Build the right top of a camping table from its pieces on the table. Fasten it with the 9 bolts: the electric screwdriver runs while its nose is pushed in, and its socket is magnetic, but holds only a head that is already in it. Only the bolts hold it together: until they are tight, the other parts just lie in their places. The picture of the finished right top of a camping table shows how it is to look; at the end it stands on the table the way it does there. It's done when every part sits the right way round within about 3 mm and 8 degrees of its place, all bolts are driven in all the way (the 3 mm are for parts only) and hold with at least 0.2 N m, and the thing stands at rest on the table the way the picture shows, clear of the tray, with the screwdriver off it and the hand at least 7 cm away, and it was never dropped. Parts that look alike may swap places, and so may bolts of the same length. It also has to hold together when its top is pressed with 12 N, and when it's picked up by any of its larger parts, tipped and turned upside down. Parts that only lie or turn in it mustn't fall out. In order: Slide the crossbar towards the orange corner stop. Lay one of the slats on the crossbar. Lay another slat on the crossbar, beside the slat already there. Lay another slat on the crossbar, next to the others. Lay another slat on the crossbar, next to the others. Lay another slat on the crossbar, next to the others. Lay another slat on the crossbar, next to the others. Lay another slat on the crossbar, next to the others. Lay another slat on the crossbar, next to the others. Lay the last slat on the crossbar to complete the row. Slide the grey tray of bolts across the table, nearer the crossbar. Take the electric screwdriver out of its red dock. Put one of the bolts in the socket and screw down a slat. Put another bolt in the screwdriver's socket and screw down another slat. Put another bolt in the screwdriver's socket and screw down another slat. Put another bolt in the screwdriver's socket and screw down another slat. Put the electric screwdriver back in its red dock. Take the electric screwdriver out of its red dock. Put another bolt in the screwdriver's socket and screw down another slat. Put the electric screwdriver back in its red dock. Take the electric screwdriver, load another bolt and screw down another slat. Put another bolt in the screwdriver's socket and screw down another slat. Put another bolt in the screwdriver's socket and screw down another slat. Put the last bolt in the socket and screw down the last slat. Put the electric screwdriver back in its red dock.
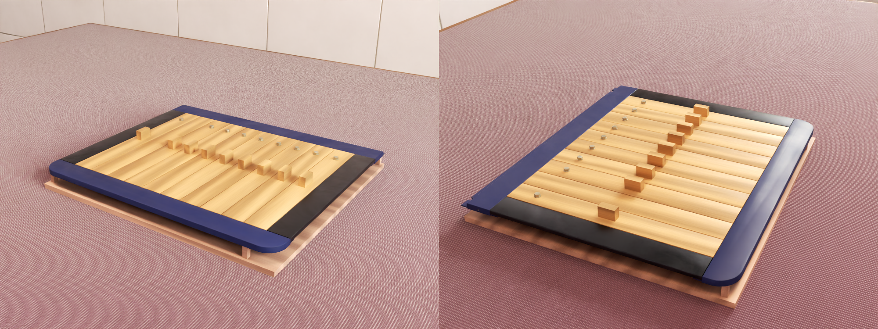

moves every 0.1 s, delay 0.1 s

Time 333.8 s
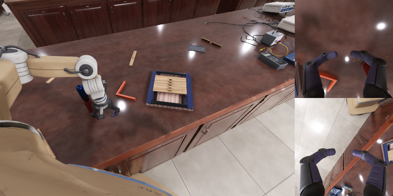C550 R626573276499600500421499561039t500472630i500527631e618501223 L449649342501600500402501479030t500524630i500477631e404560330 E528550

B495506516
B491511531
B485516546
B481520558
B479522567
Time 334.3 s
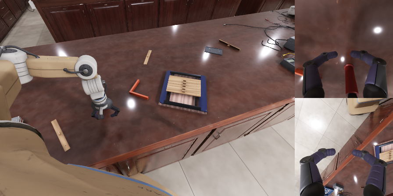C550 R625574276498600500421499561039t500472630i500527631e617501220 L448649342500600500402500479030t500524630i500477631e404560330 E528550

B478523570
B478523568
B480521562
B485517550
B489512536
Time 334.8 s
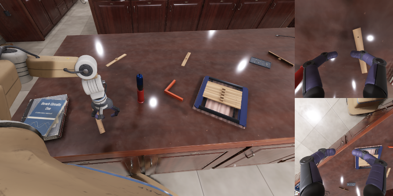C550 R626573276499600499421499561039t500472630i500527631e618501221 L449649342501600500402501479030t500524630i500477631e405560330 E528550

B494506519
hold
hold
hold
hold
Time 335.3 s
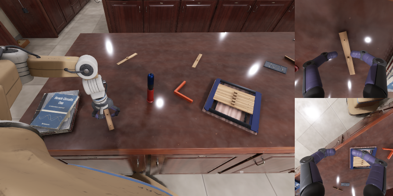C550 R626574276498600500421499561039t500472630i500527631e616501223 L449649342500600500402500479030t500524630i500477631e401560328 E528550

hold
hold
hold
hold
hold
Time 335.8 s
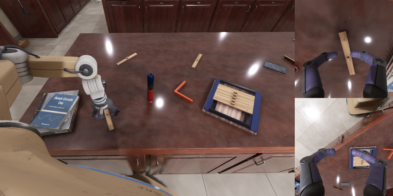C550 R626573276499600500421499561039t500472630i500527631e617501223 L449649342500600500402500479030t500524630i500477631e401560328 E528550

hold
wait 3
L500499499500501500500
L499499500500504500500
L499500501500509500500
L498501503500514500500
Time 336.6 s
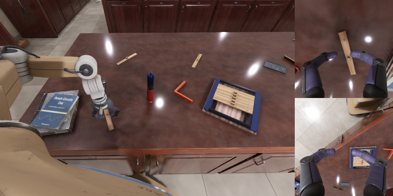C550 R626573276499600500421499561039t500472630i500527631e617501223 L449649342500600500401500483030t500524630i500477631e401560328 E528550

L498502505500520500500
L497503507501526500500
L496504508501532500500
L496504508500534500500
L496504509500535500500
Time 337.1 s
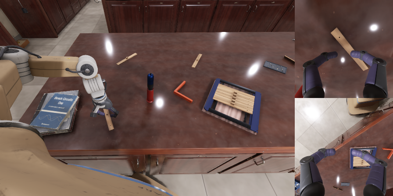C550 R626573276499600500421499561039t500472630i500527631e617501223 L447652346500600500404500527030t500524630i500477631e402560328 E528550

L496504509501535500500
L495504509501535500500
L496504508501533500500
L497503508501530500500
L497502506500525500500
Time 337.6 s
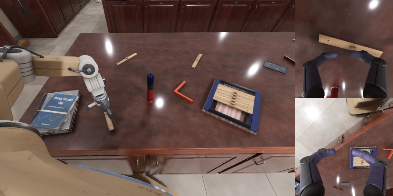C550 R626573276499600500421499561039t500472630i500527631e617501223 L445655350501600500437500578030t500524630i500477631e403561329 E528550

L498502504500519500500
L498501502501513500500
L499500501501507500500
L499499500500503500500
hold
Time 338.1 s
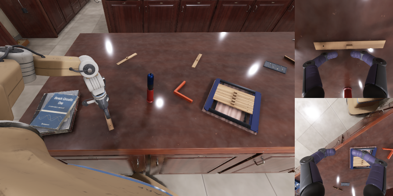C550 R626573276499600500421499561039t500472630i500527631e617501223 L444656353501600500460500591030t500524630i500477631e404560329 E528550

hold
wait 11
L499500500
L498503501
L496506503501500500500
L495509505e504501502
